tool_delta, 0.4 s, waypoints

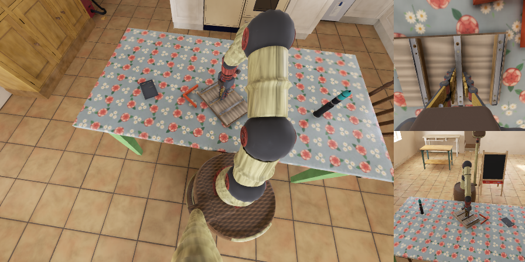R 166 823 621, 0 100 0, -58 0 82, 16. Base. Camera 1623, 0 91 40, 100 0 0

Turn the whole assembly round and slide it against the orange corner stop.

R500501503499500500485 B500500500
